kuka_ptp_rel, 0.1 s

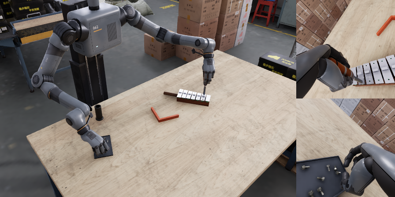R joints -14 38 -3 103 37 -42 1, 493 -407 24, 11 4 -99, 99 8 11, 3, tips 17 33 108, 25 60 109, 6 44 75, -13 40 67. L joints 28 46 -13 82 70 -72 -36, 633 347 155, -1 2 -100, -70 71 2, 21, tips 17 -29 123, 25 -65 124, 6 -67 123, -14 -43 56. Torso joints 702. Base. Camera 1245 -892 991, -53 60 -59, 75 66 -1

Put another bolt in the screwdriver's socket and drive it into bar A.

R: GRIP(2.9)
L: PTP_REL {A1 -0.07, A2 -0.04, A3 -0.02, A4 -0.16, A5 0.02, A6 0.12, A7 -0.19}
L: GRIP(6.0)
